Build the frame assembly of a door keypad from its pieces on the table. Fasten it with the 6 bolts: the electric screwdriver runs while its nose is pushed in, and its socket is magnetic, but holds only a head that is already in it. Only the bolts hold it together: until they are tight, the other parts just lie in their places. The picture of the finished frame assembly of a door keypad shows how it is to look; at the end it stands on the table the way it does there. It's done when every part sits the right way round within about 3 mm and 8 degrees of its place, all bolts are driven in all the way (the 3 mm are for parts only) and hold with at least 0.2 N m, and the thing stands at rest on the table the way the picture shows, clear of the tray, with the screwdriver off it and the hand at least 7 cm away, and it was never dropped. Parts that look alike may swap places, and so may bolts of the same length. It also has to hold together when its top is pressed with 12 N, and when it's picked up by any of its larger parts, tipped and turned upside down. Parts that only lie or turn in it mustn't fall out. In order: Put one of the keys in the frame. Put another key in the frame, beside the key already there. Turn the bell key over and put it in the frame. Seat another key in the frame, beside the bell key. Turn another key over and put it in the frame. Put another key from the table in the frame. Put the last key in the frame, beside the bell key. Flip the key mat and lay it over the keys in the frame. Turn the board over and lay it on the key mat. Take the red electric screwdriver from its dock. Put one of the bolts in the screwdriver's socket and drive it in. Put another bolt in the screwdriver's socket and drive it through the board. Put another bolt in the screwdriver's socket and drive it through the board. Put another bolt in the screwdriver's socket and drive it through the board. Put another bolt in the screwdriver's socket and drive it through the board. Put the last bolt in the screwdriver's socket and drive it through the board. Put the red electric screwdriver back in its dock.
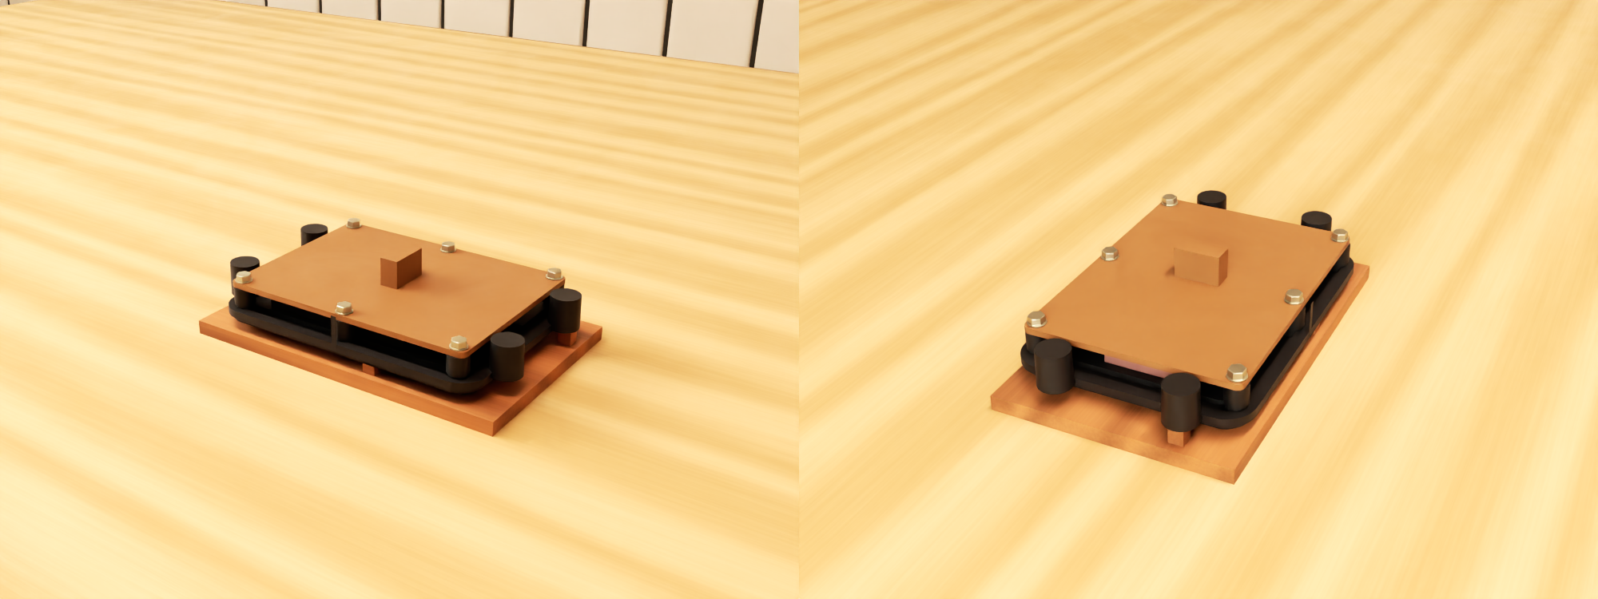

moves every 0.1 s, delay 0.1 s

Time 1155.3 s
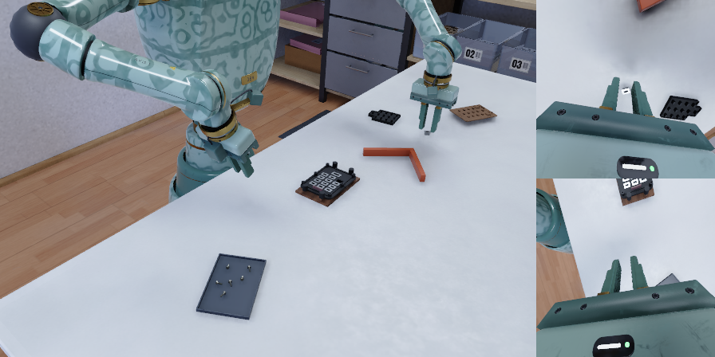C534 R489638465528591532575500434018e406565458 L610663557500600500422500562022e588576618

L503502508500532500500
L503502508500532500500
L503502508500532500500
L503503508500530500500
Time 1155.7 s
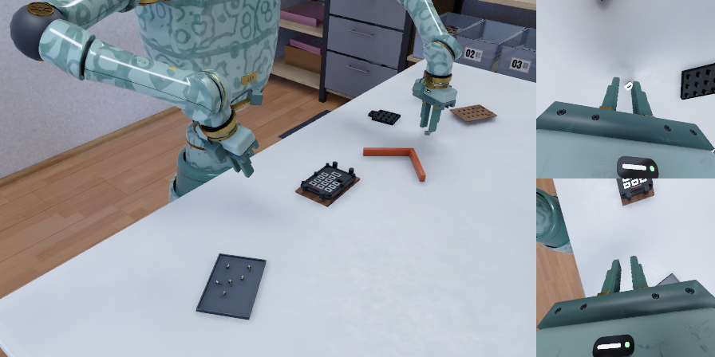C534 R489638465528591532575500434018e406565458 L611664560501600500452500588022e588575620

L503504506500525500500
L502506505500519500500
L501507503501512500500
L500507502500506500500
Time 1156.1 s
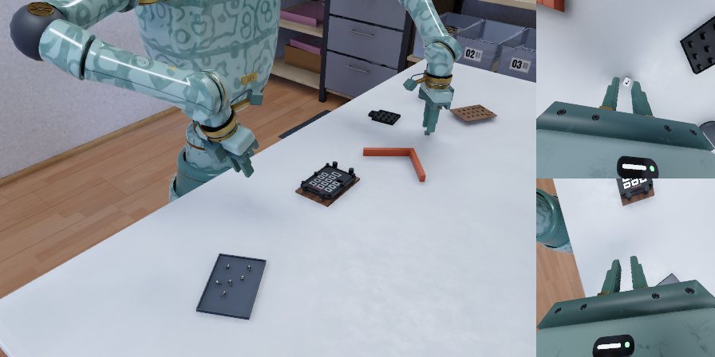C534 R489638465528591532575500434018e406565458 L613666563501600500494500600022e588575621

L500505500
L500503501500500500500
hold
hold
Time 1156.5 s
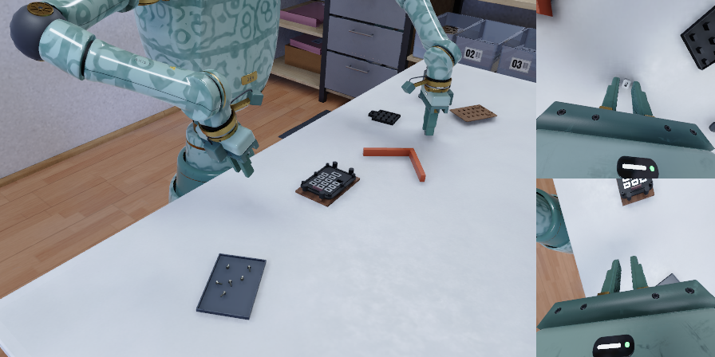C534 R489638465528591532575500434018e406565458 L613669564500600500499500600022e588576620

L500500500
hold
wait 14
L500499500500503500500
L500500500500511500500
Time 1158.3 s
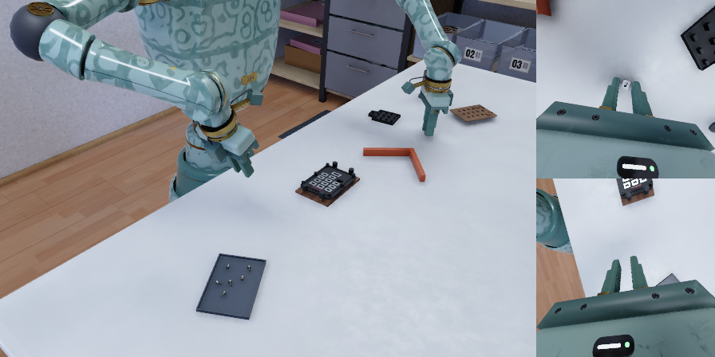C534 R489638465528591532575500434018e406565458 L613669564500600500499500600022e588576620

L500500500500514500500
L500500500500509500500
hold
L499499500
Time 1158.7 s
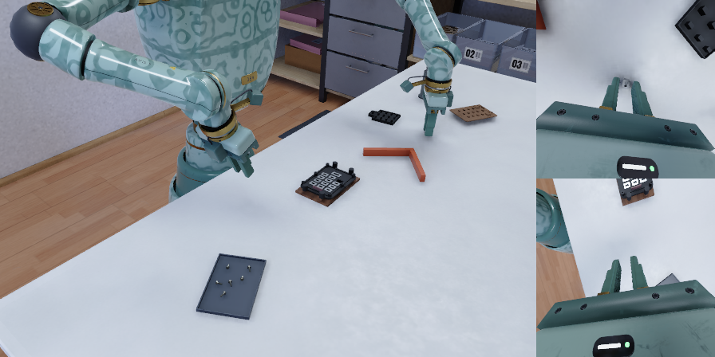C534 R489638465528591532575500434018e406565458 L613669563500600500514500599022e588576620

hold
hold
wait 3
L500500500500500500493
hold
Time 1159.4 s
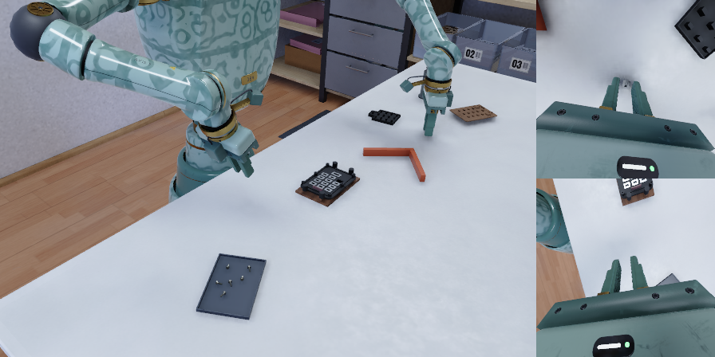C534 R489638465528591532575500434018e406565458 L613669563500600500514500599022e588576620

hold
hold
L500499501500500500497
hold
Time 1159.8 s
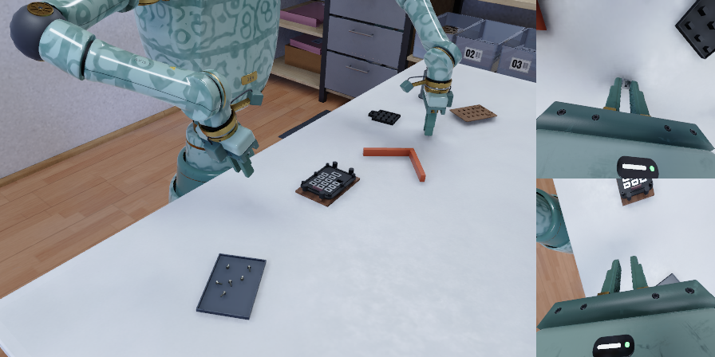C534 R489638465528591532575500434018e406565458 L613669563500600500514500599012e588576620

L500499500500500500495
hold
L499499500500500500496
L499497501
L499493501
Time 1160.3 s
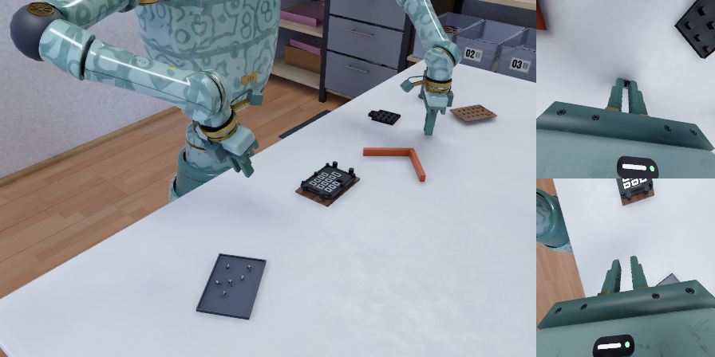C534 R489638465528591532575500434018e406565458 L613669563500600500514500599012e588576620

L499487500500499500500
L497482498500496500500
L491481493500491500500
L485482488500485501500
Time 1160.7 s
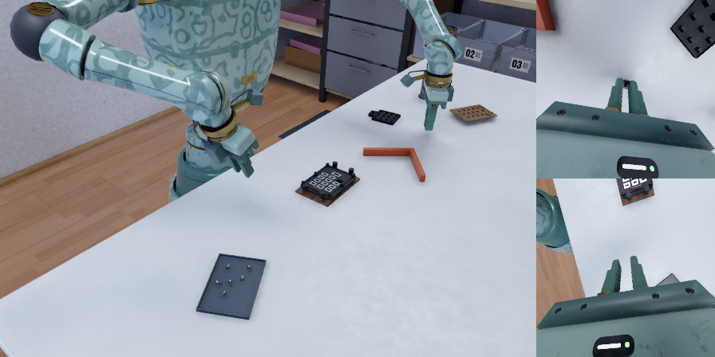C534 R489638465528591532575500434018e406565458 L612664563500600500512500599012e589573621

L479487481500478502500
L474493475500472502500
L471496473500469502500
L470496472500467503500
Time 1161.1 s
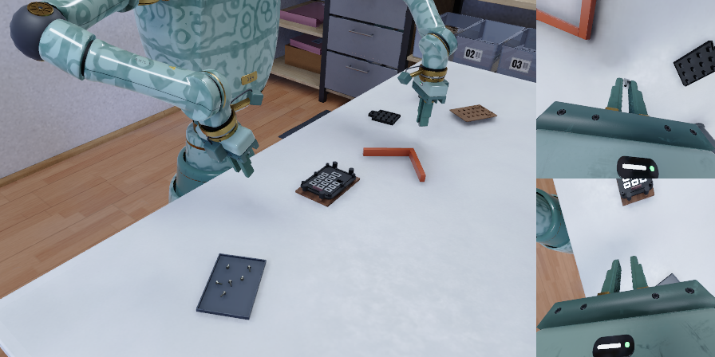C534 R489638465528591532575500434018e406565458 L604659556499600500481500598012e589571618

L471496472500467503500
L469497473501467503500
L468498472501467503500
L468497470501467502500
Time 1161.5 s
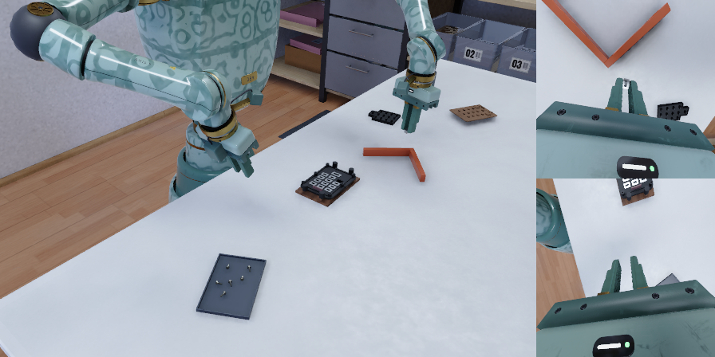C534 R489638465528591532575500434018e406565458 L593657545495600499442498581012e588574610

L468497470502467502500
L469497472502466503500
L469498473502466503500
L470499473502467503500
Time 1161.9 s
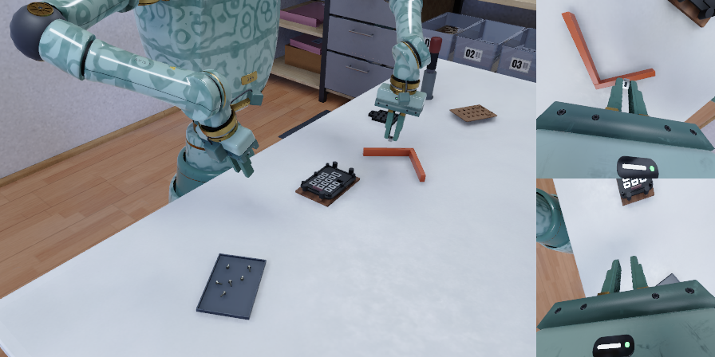C534 R489638465528591532575500434018e406565458 L577656531491600499408492538012e584578600

L470499473502467503500
L471498474503467503500
L471498474503467503500
L471498472503467503500
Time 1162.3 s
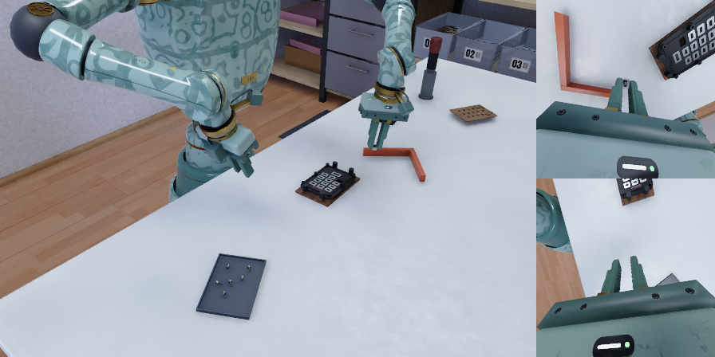C534 R489638465528591532575500434018e406565458 L564656519487599498401487489012e579582590

L470498472504467503500
L470498472504468503500
L472501475504472503500
L476506478503476502500
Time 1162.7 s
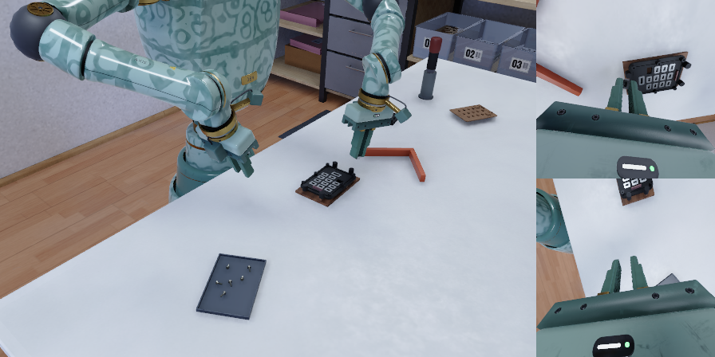C534 R489638465528591532575500434018e406565458 L552655507484599497419485444012e571586579

L482509482502483501500
L488511488501490501500
L493510493500495500500
L496507497
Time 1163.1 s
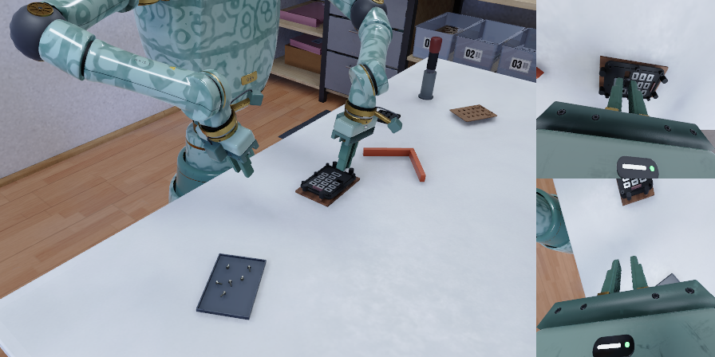C534 R489638465528591532575500434018e406565458 L544659499482598497437486424012e563589571

L497504499
hold
hold
hold
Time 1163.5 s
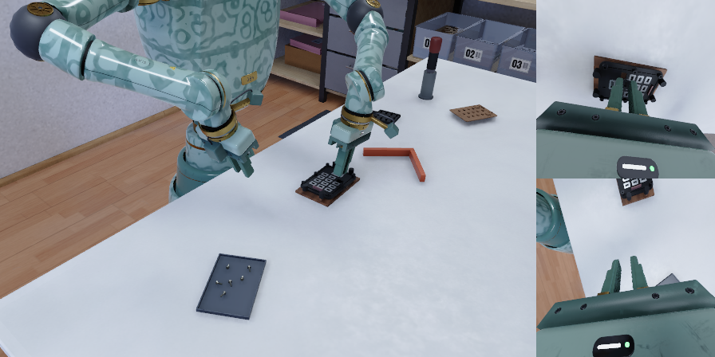C534 R489638465528591532575500434018e406565458 L542661498483598496438486423012e561590570

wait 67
L500500501
L500501501
L500502501
L500503501
L500503501
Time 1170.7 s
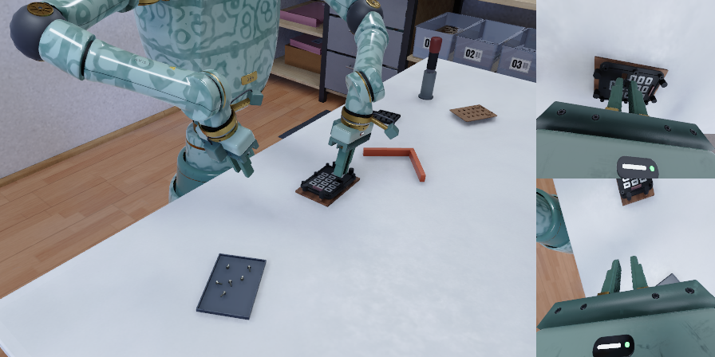C534 R489638465528591532575500434018e406565458 L543662498483598496438486423012e561591571

L499504501
L499504501
L500504501
L500503501
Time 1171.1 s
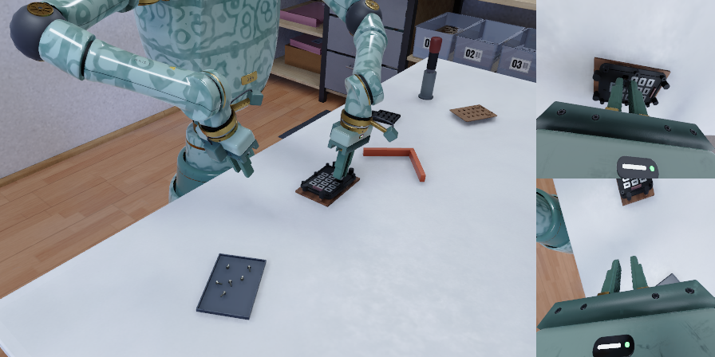C534 R489638465528591532575500434018e406565458 L542664499483598496438486423012e561592571

L500503500
L500503500
L500503500
hold
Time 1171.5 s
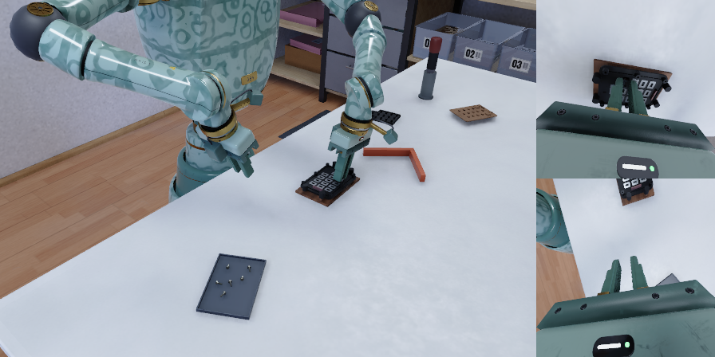C534 R489638465528591532575500434018e406565458 L543665499483598496438486423012e560592571

L500499500
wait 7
L500500501
hold
L501500501
L502500501500500499500
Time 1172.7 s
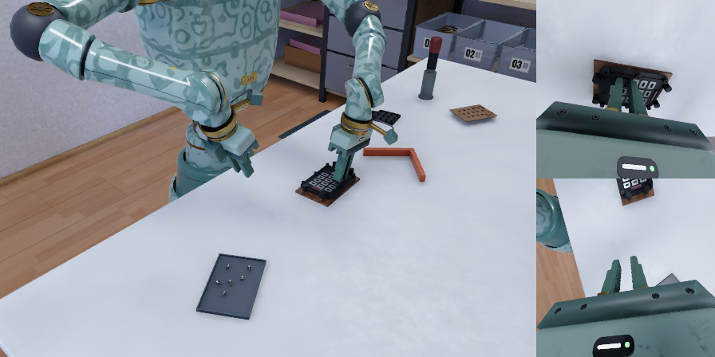C534 R489638465528591532575500434018e406565458 L543665499483598496438486423012e560592571

L502500500500500497500
L502500500501500495500
L501500500502499493500
L501501500502500492500
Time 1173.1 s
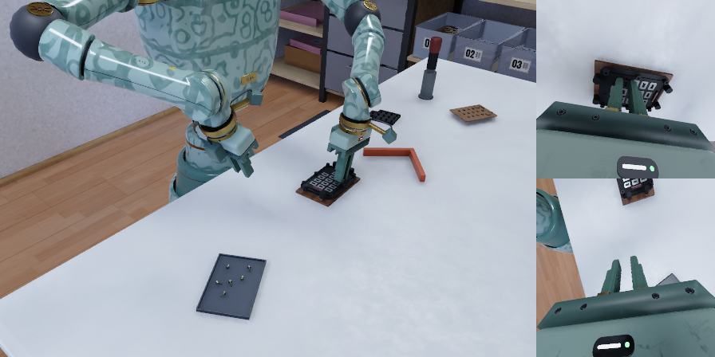C534 R488638465528591532575500434018e406565458 L543665499486599496437489423012e560592570

L500501500502500491500
L500500500502500492500
L499499500501500495500
hold
